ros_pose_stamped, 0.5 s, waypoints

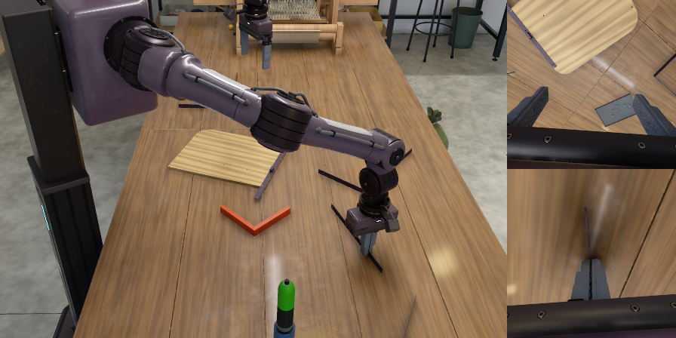R 470 -500 772, 0 0 -100, -98 19 0, 1. L 504 84 1043, -1 1 -100, 0 100 1, 110. Base. Camera -245 -1170 1655, 42 71 -57, 86 -51 0
right_pose: {position: {x: 0.4698, y: -0.4997, z: 0.7720}, orientation: {x: 0.638, y: -0.770, z: -0.001, w: 0.001}}
right_gripper: {position: 0.0009}
left_pose: {position: {x: 0.5041, y: 0.0842, z: 1.0426}, orientation: {x: 0.002, y: -1.000, z: -0.003, w: 0.004}}
left_gripper: {position: 0.1100}
base: {forward: 0.0000, left: 0.0000, turn_left: 0.000}

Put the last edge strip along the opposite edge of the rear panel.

right_pose: {position: {x: 0.4696, y: -0.4783, z: 0.8135}, orientation: {x: 0.671, y: -0.741, z: -0.019, w: -0.034}}
right_gripper: {position: 0.0000}
left_pose: {position: {x: 0.4990, y: 0.0771, z: 1.0387}, orientation: {x: -0.038, y: -0.999, z: -0.002, w: 0.000}}
left_gripper: {position: 0.1050}
